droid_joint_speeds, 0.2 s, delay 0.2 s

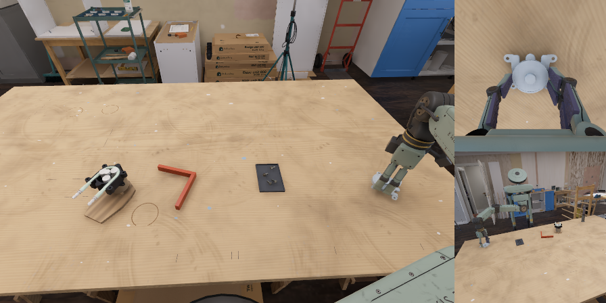R joints 80 102 -102 62 -74 85 111, 649 -495 39, 0 0 -100, -76 65 0, 65. Torso joints 581. Base. Camera 239 -3 555, 73 -3 -68, -4 -100 0

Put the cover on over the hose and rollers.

[0.17, 0.08, 0.18, 0.79, -0.02, -0.04, -0.77, 0.53, 0.000, 0.000, 0.000, 0.00]
